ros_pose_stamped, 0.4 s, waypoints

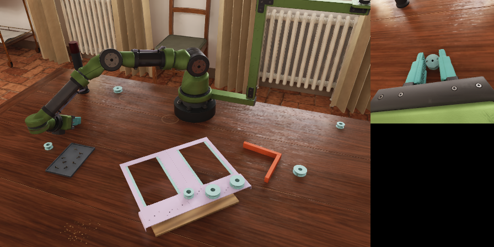R 245 -412 779, -84 -12 -53, -15 99 0, 28. Camera 1028 359 1478, -76 -30 -58, -35 93 -1
pose: {position: {x: 0.2449, y: -0.4123, z: 0.7789}, orientation: {x: 0.065, y: -0.871, z: 0.035, w: 0.486}}
gripper: {position: 0.0280}

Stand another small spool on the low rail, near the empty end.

pose: {position: {x: 0.2449, y: -0.4123, z: 0.7829}, orientation: {x: 0.070, y: -0.873, z: 0.035, w: 0.482}}
gripper: {position: 0.0251}
